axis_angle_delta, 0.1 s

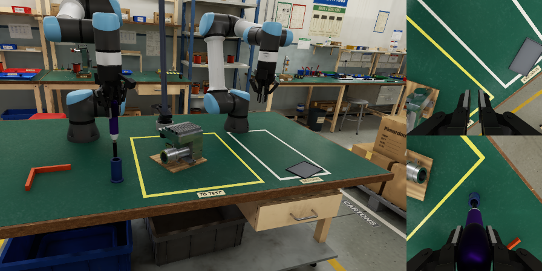R 513 -280 272, 1 2 -100, 71 -71 -1, 34. L 440 331 290, 0 0 -100, 70 71 0, 11. Camera 1445 -292 544, -88 32 -36, 32 95 7

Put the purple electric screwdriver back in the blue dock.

right position: 0.0 0.0 -0.1; gripper: 0.1
left position: 0.0 0.0 0.0
